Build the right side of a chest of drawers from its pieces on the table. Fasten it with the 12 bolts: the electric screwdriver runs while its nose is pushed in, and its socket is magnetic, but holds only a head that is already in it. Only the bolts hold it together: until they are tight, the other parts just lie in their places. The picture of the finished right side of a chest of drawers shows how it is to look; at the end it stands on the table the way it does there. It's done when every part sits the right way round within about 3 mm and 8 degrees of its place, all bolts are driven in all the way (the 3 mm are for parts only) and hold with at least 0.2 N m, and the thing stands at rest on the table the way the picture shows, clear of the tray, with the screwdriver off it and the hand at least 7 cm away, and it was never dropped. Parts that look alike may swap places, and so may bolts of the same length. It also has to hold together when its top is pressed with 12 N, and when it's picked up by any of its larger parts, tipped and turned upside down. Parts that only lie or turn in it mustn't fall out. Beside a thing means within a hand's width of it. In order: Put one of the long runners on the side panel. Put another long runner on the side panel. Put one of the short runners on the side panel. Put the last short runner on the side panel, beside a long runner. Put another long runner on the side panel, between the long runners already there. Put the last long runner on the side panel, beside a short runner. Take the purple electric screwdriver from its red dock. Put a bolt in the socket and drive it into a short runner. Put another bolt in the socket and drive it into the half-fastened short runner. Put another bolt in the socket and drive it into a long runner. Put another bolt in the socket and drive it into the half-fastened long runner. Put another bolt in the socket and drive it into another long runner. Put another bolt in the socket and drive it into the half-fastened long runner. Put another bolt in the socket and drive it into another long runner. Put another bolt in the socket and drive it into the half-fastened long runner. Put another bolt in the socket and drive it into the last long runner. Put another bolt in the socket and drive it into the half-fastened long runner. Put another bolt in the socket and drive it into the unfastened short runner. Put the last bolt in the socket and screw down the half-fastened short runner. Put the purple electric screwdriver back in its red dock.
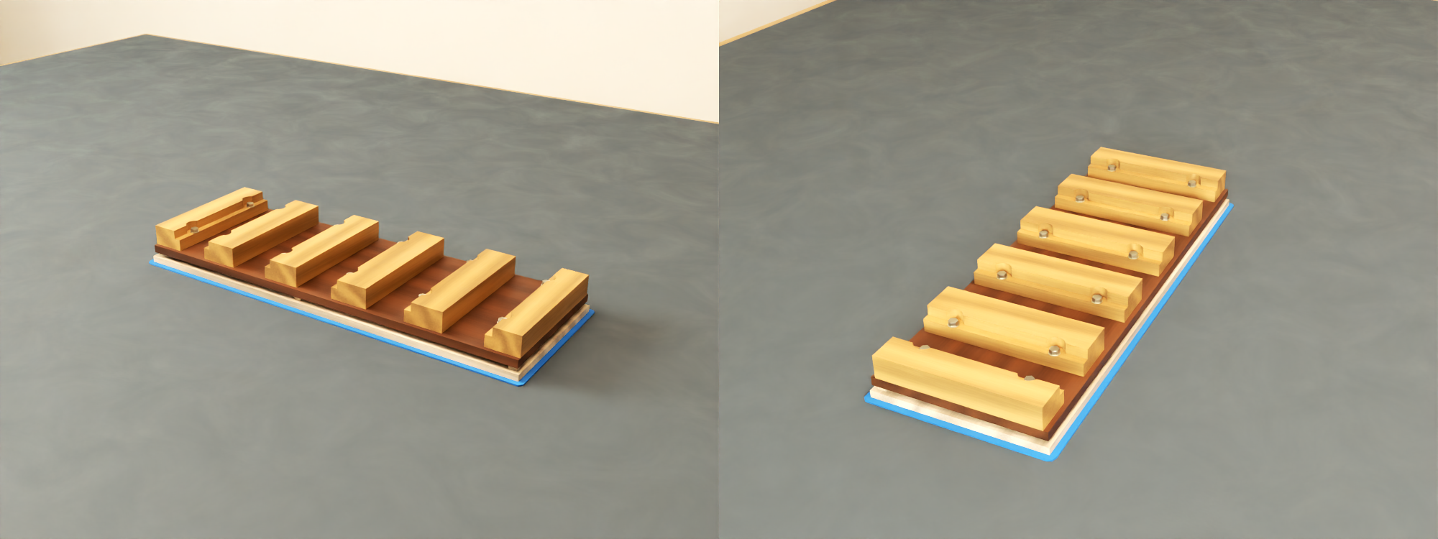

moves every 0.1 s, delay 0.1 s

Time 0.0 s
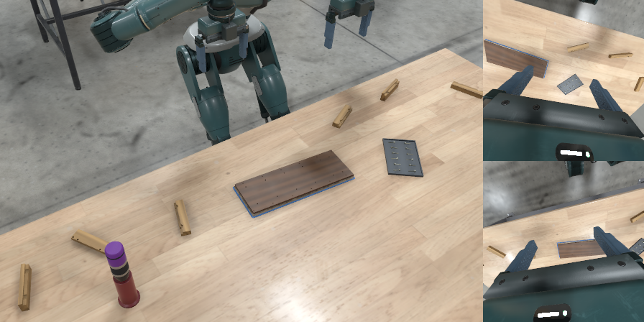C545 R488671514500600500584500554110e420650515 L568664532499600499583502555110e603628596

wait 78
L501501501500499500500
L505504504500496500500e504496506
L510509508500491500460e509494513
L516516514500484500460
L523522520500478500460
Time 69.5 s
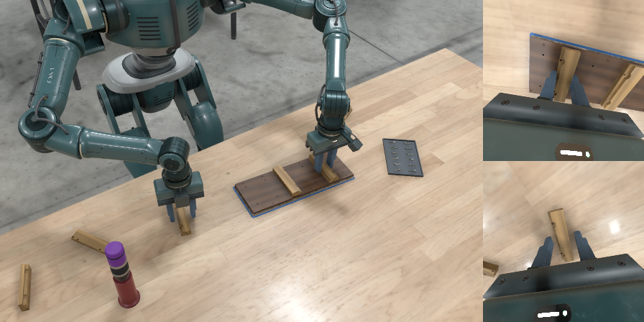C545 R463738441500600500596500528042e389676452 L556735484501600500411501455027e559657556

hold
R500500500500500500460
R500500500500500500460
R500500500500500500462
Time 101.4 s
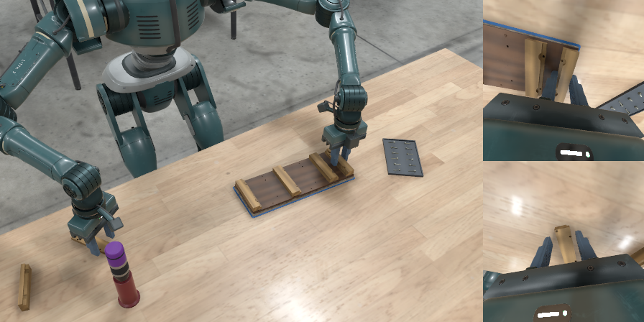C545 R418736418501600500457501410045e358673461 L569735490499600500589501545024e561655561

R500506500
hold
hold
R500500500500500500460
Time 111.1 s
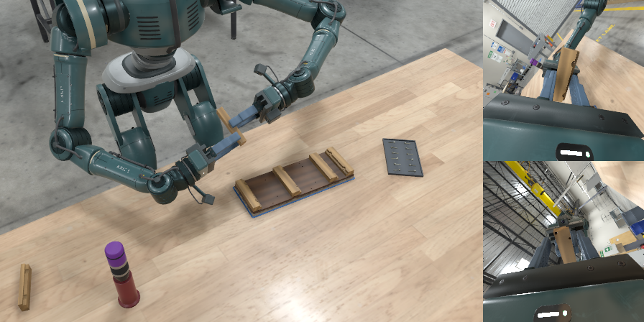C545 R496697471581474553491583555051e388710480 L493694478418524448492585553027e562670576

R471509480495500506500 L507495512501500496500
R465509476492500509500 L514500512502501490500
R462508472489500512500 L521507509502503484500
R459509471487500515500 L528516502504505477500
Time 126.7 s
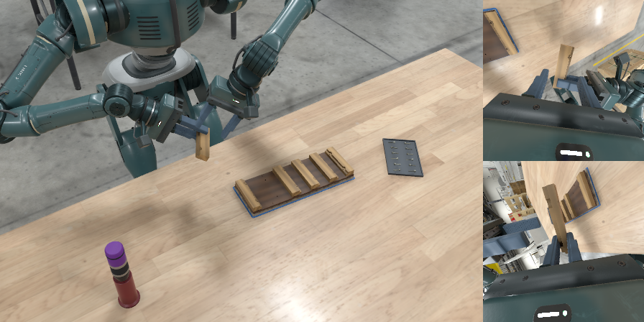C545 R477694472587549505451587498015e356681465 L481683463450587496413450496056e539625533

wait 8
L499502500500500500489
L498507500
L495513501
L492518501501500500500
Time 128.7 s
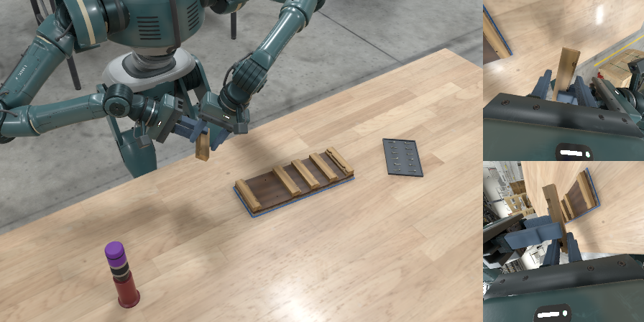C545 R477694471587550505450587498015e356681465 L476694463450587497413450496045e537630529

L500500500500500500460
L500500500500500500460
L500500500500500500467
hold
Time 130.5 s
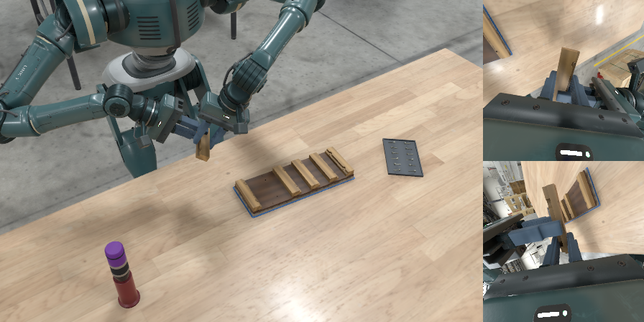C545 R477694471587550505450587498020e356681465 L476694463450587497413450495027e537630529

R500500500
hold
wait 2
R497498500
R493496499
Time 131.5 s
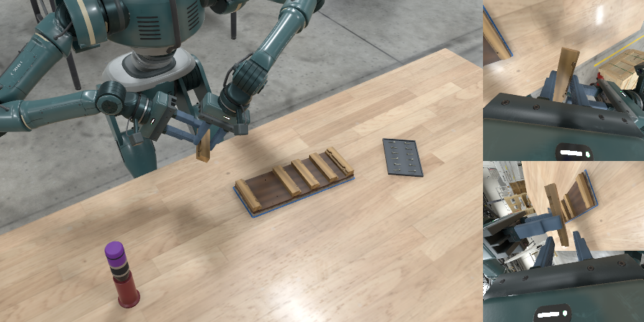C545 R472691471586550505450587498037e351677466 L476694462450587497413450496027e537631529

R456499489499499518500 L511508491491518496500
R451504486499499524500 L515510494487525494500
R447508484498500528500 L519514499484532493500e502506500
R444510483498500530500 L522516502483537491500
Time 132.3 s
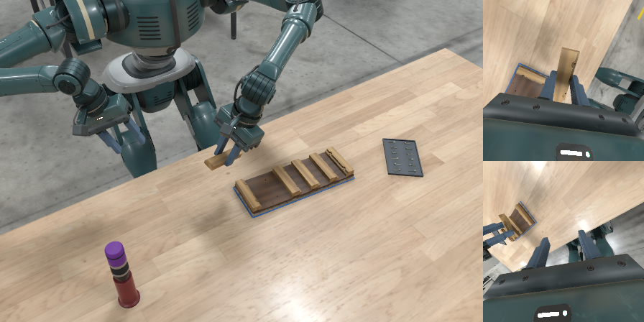C545 R431694459537593502407537496056e338656470 L490704460465594497436479574027e538637528

R459506487499500523500 L522515504488541492500
R469505490499500517500 L522515505489542492500
R482503494499500510500 L522515505490543491500e503503503
R491502498499500505500e501499499 L522516504492543491500
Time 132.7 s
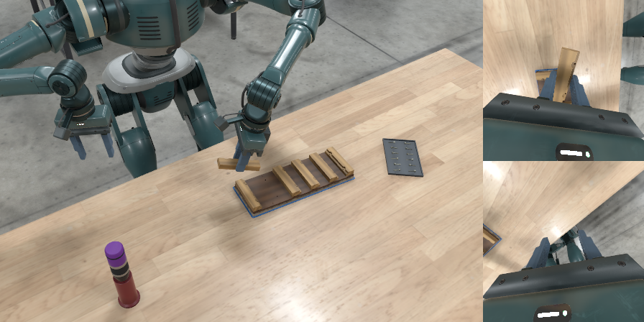C545 R414696454505600500400505495056e339656469 L500711462476597497489500599027e540641530

R497500500500500502500 L523515504494543491500
R499499499 L523515505495543492500
L522517506496542492500
L520516504497540492500
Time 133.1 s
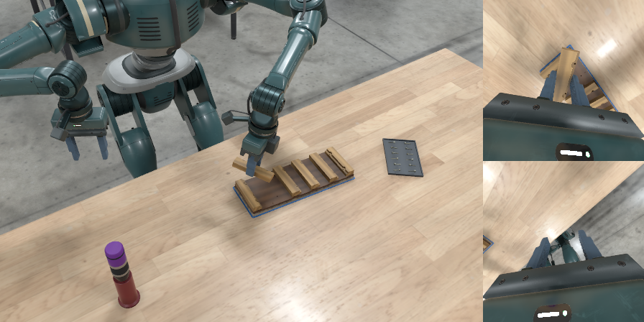C545 R412696453501600500400501495056e339656469 L509717463488599499550507587027e541642531

L516516503498534493500
L513518503499526495500
L509521503500517497500
L505521501500509498500
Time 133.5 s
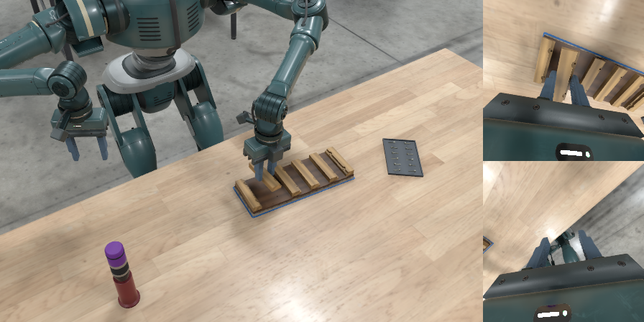C545 R412697453501600500400501495056e339656469 L516724464497600499585503552027e542645531

L501518500
L500513500
L500508500
L500504500500500500500
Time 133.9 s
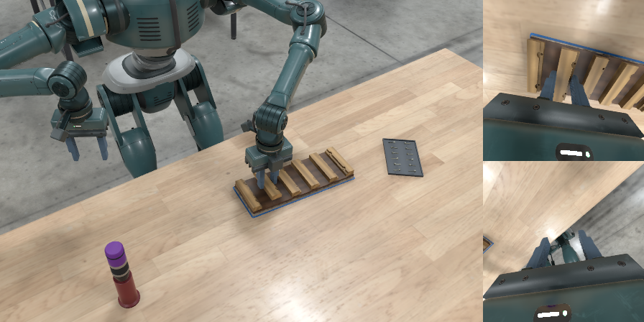C545 R412697453501600500400501495056e339656469 L518732465499600499589501545027e542650531

hold
hold
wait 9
L500502500500501500500
L501504500
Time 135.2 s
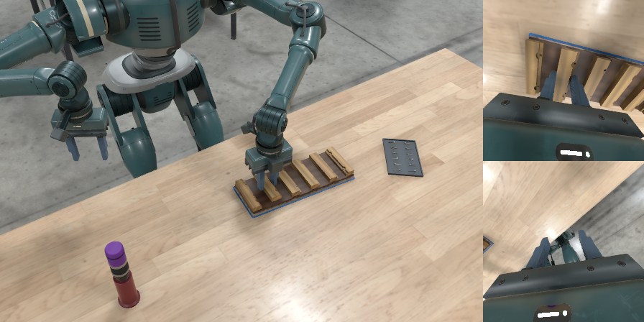C545 R412697453501600500400501495056e339656469 L518733465499600499589501545027e542650530

L501504500
L501503499
L500503499
L500503500
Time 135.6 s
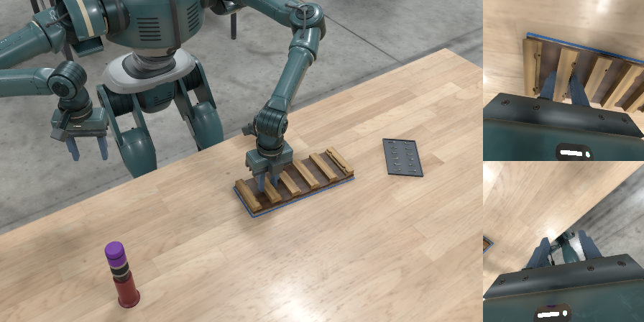C545 R412697453501600500400501495056e339656469 L518734464499600499589501545027e541651530

L500503500
hold
L500502500
hold
hold
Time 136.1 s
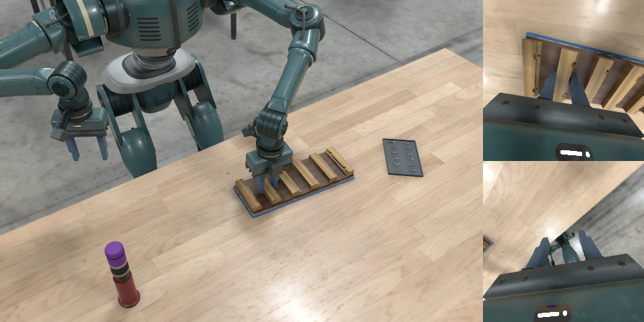C545 R412697453501600500400501495056e339656469 L518735464499600499589501545027e541652530

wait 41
L500502500499500500514
L500502500499500500512
hold
hold
R500500500500499500500 L500499500
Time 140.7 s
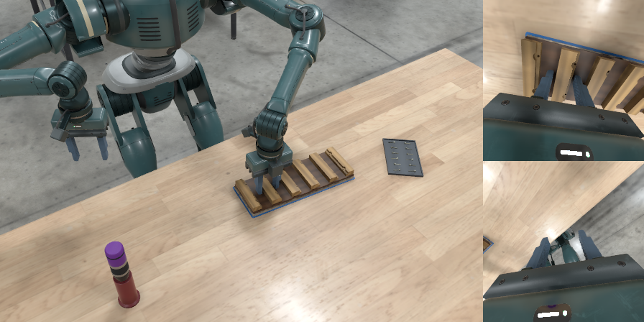C545 R412697453501600500400501495056e339656469 L518736464499600499589502545039e541652530

R502500497499495500500 L500496500
R503499493499489500514 L500492500
R505498488498480500500 L500486500
R507497483497472499500 L500482500
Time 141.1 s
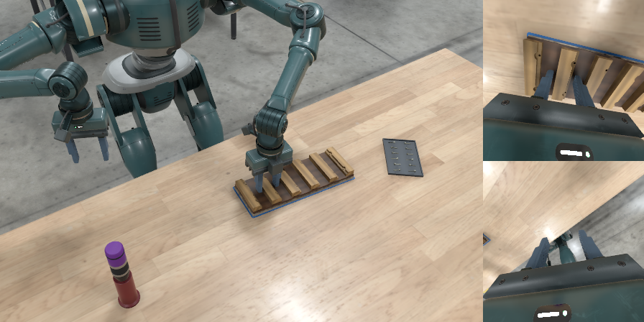C545 R412696451501600499401501484062e340656469 L518733464499600499590502545039e541651530

R509495478495464500500 L500481500
R510493475494459500500 L500484500
R511494473494456501500 L501489499
R511494472494456502500 L500495500
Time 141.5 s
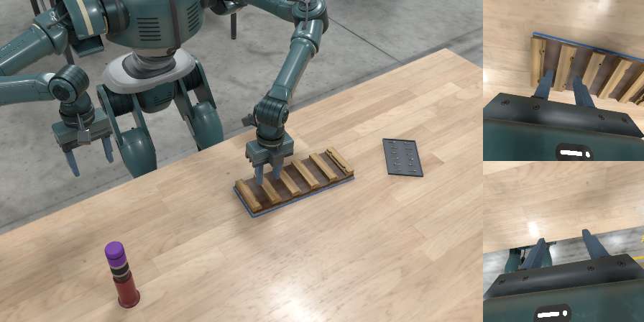C545 R416694442503600493423498436070e344659465 L518726464499600498590502545039e543647531

R512495473493456503500
R512494473493456504500
R511494473493455505500
R511494473492456505500
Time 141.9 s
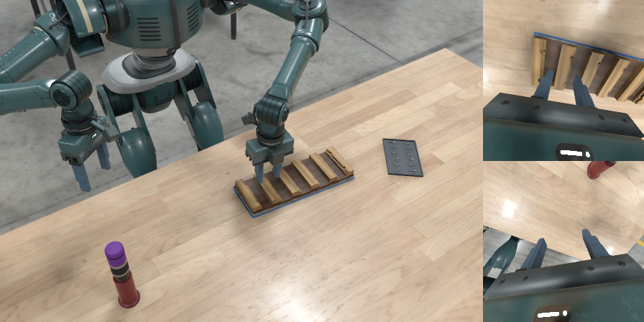C545 R420692430505599486476488404070e350661461 L518725464499600498590502545039e543646532

R512494473492456506500
R513493474492456507500
R512494474492456508500
R511495473491457508500
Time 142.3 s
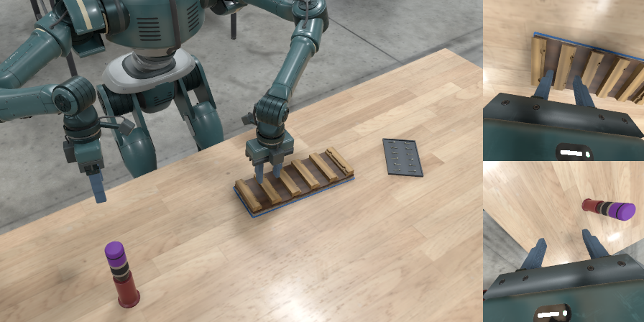C545 R425689418507598480540478411070e356662458 L518725464499600499590502545039e543646532

R511494473491457509500
R511494473491457510500
R512494473491457511500
R511494473490458511500
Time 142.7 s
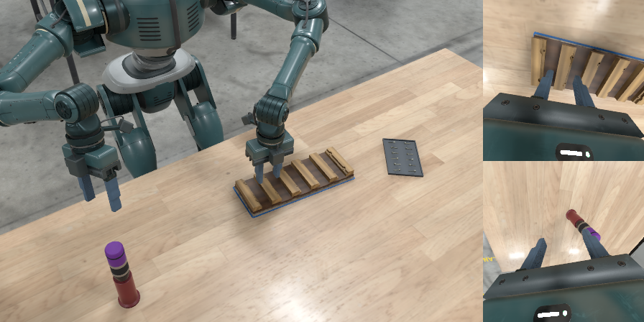C545 R430686406509596472586479454070e362661455 L518725464499600499590502545039e543646531

R511494474490459512500
R510496475491462512500
R509500478492468511500
R507505481494476508500
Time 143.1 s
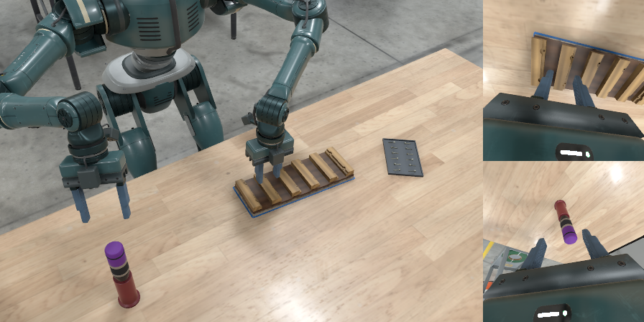C545 R435684395511593466599492510070e367659452 L518725464499600499590502545039e543646531

R505508486496485505500
R504509490498492503500
R502508495499497501500
R501505498
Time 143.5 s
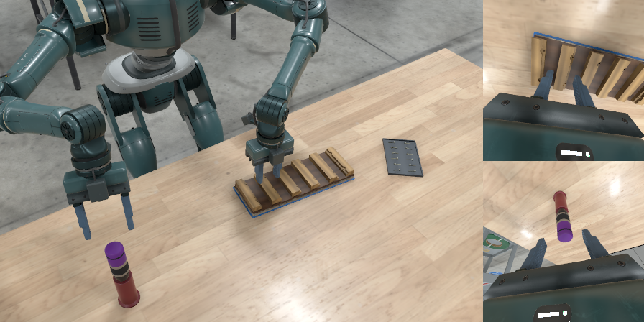C545 R437688390511592463595500530070e371659451 L518725464499600499590502545039e543646531

R500503500
R500501500
hold
hold
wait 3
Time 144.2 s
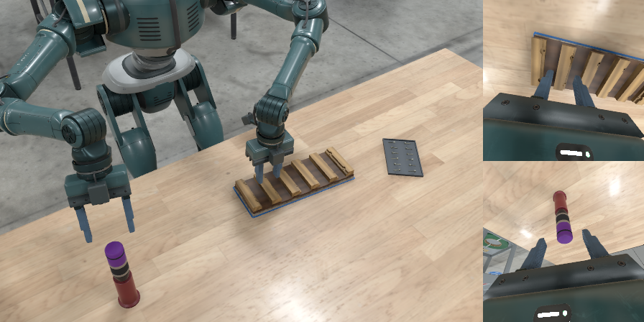C545 R437689390512592463595500530070e371659451 L518725464499600499590502545039e543646532

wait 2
R500502499
R501509497
R502518494
R502527490
R503532488
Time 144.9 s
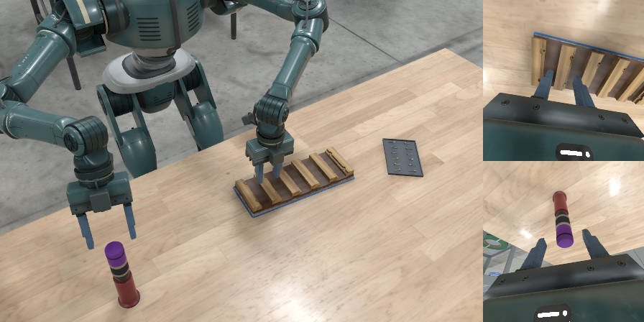C545 R438693388512592463595500530070e371660451 L518725464499600499590502545039e543646532

R503532488
R504527490499500500476
R503521492
R503516494500500500500
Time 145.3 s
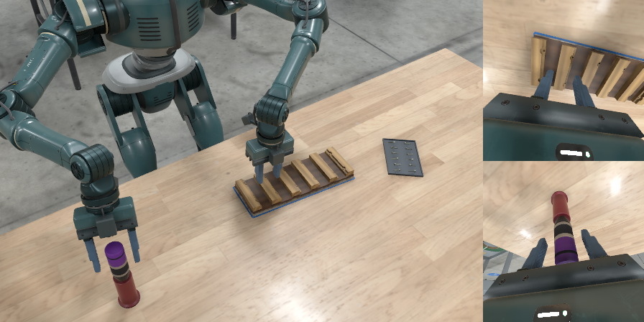C545 R439706383512592463595500530062e374665451 L518725464499600499590502545039e543646532

R502510496
R501504498
hold
R501500500500500500460
R501500500500500500460
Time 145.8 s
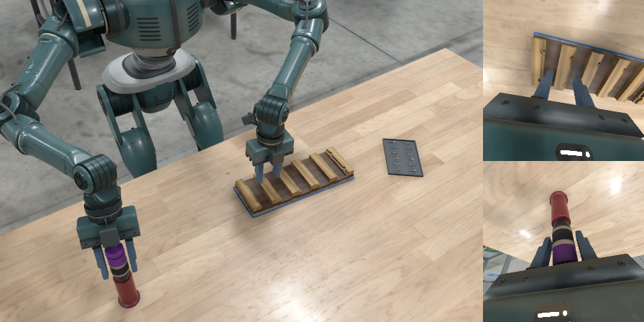C545 R440709382512592463595500530046e376666451 L518725464499600499590502545039e543646532

R500500500500500500460
R500500500500500500463
hold
hold
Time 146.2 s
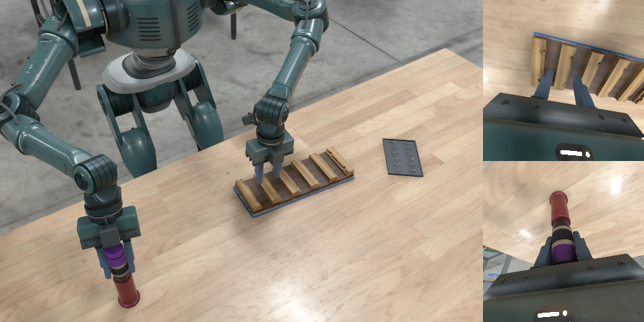C545 R440710382511592463595500530036e376666451 L518725464499600499590502545039e543646532

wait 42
R500497500 L504499502500498500500
R500494501 L509499505500494500491
R500487501 L518498510500488500500
R501480500 L527496515500483500500e515492516
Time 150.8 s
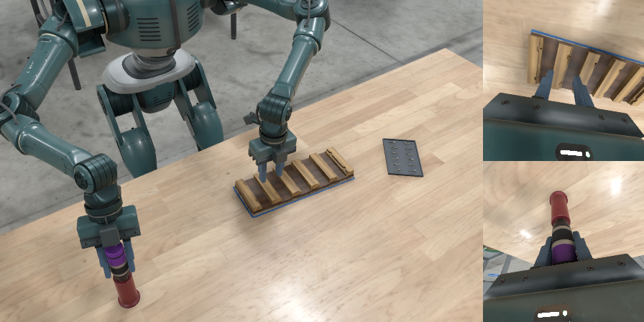C545 R440708382511592463595500530036e376666451 L520725466499600499587502550033e544646533

R500474500 L537495521500477500500
R500470500 L542494525500472500500
R499468500 L546495528500469500500
R500467500 L548494527500469500500
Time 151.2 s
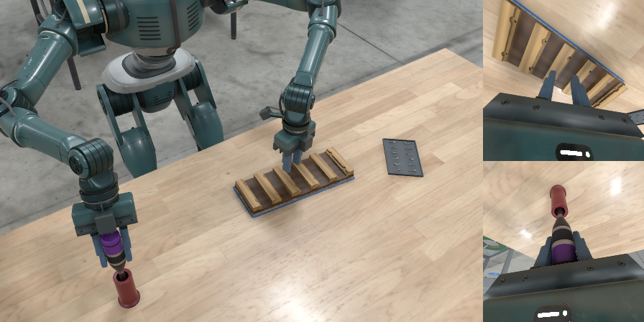C545 R440698382511592463595500530036e376662450 L536723475500600498564502577030e552643542

R500467500 L549494526500469500500
R500468500 L549494524500469500500
R503471505500498500500 L548495524500469500500e511495526
R507475512500497500500 L548495526500469500500
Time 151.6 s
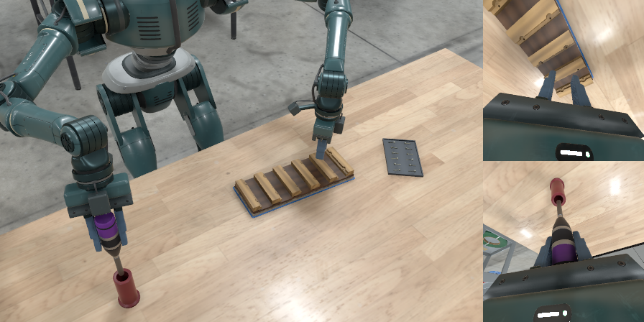C545 R440685382511592463595500530036e378657449 L556721486500600498524502597030e560641556

R513481522500495500500 L544495525500471500500
R519485531500493500500 L538495522500474500500
R523490540501490500500 L529497517501480500500
R525492546501489500500 L521497512501487500500
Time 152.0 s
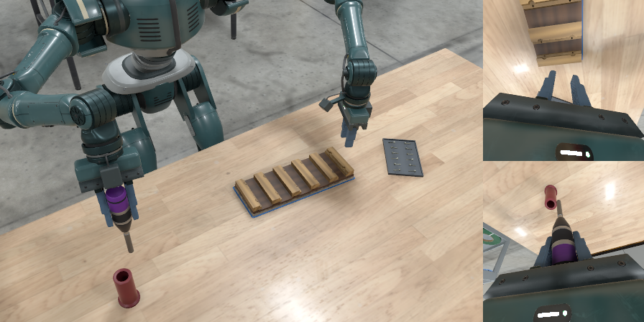C545 R446677392515592464593500538036e378655449 L574719496500600498484502599030e563640566

R526493549501489500500 L512499507500493500500
R527493550501488501500
R528494550500488500500 L500500501
R529496549500488500500
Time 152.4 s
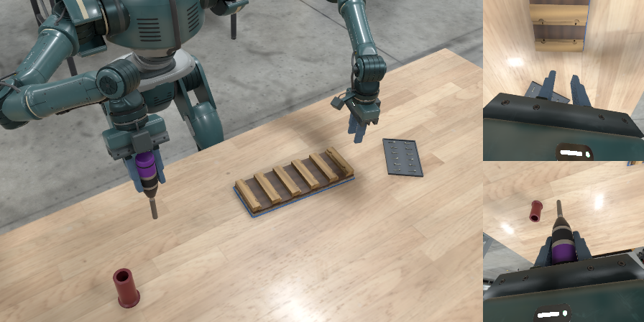C545 R457675412520593468585500553036e379655448 L578718499500600498474502597030e564641569

R529497549501488500500
R529496549501488500500
R526495546500489500500
R523494542499490499500
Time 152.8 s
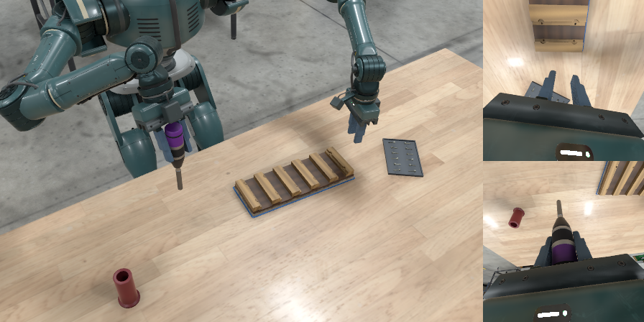C545 R469673433525593472575500567036e386655447 L578718499500600498475502597030e564641569

R518495533500492499500e514492499
R513496524500495500500
R507497513500497500500
hold
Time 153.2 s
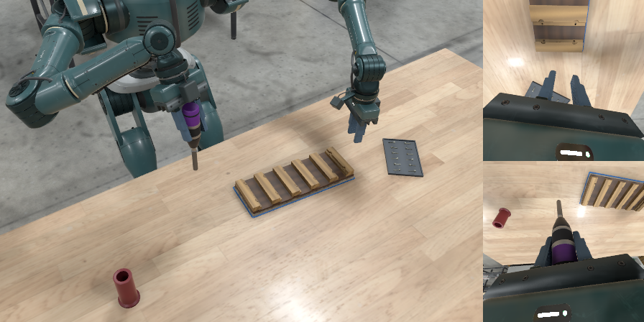C545 R476672446528592474568501574036e392653447 L578718499500600498475502597030e564640568

hold
hold
hold
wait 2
B499503498
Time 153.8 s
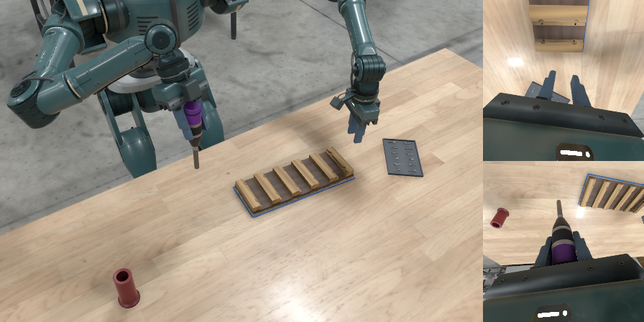C545 R476672446528592474567500574036e393653447 L578718499500600498475502597030e564640568

B499507495
B498512493
B498516491
B497519488
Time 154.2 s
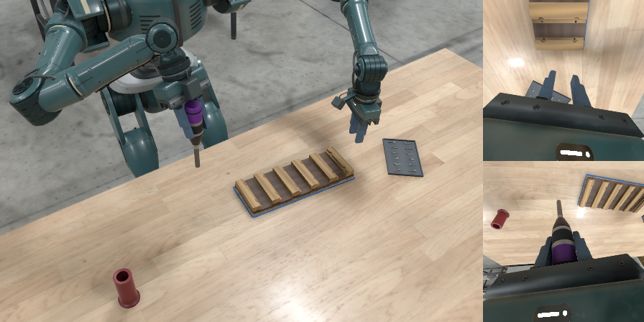C545 R477672448528592474568500573036e394653449 L579718499500600498476502597030e566640569

B496522486
R500499501 B495526484
B495529482
B495532480
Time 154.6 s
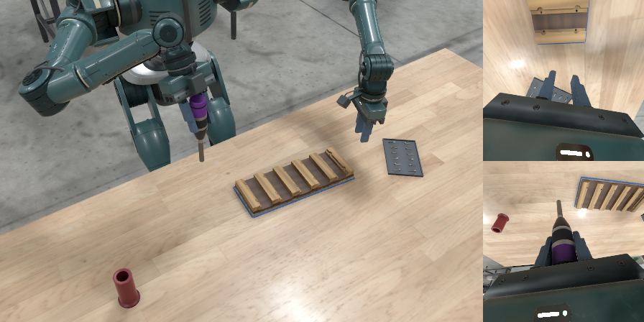C545 R479672453527592472571500570036e396653457 L583718500500600498480502598030e573640570

B495534479
B494536478
B494537477
B494539476
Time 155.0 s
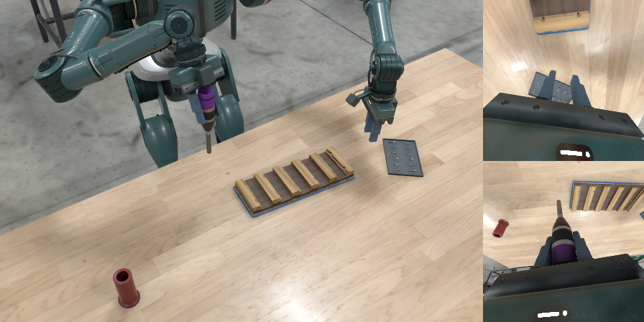C545 R483672460525592471575500566036e400653469 L590718500500600498487502599030e583640571

B494540475
B494540475
B494540475
B494540475
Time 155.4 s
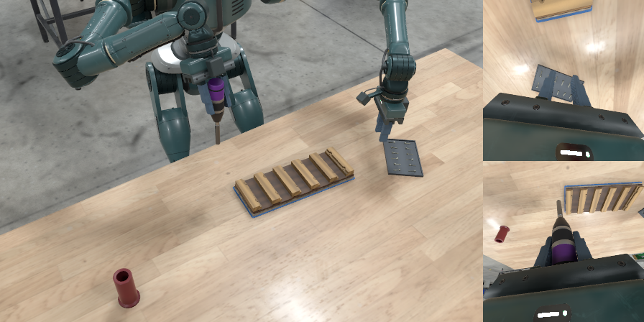C545 R488672468523592469580500560036e405653483 L597718500500600498494502600030e596640571

B494539476
B494537477
B494536478
B495534479
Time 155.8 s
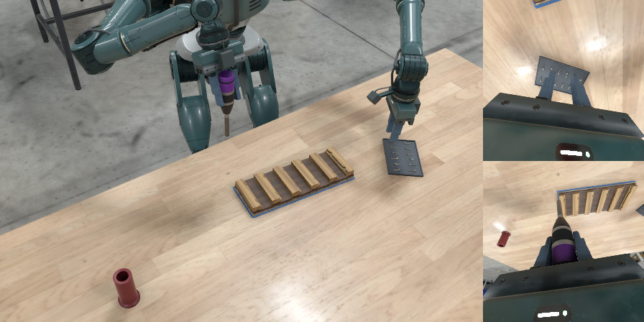C545 R493672475521592468584500554036e412653496 L605718500500600498501502600030e608640571

B495532480
B495529482
B496525484
B496522486
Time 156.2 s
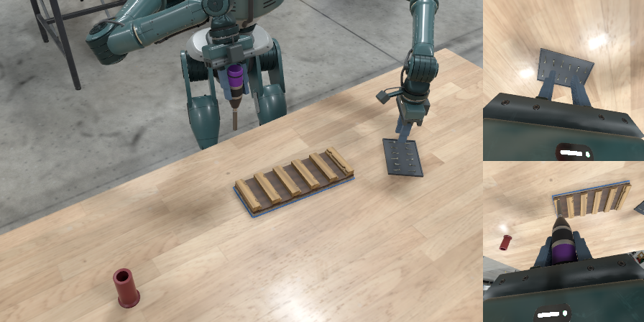C545 R498672481519592466587500550036e418653507 L610718499500600498506502600030e618640570

B497519488
B497515491
B498511493
B499507496
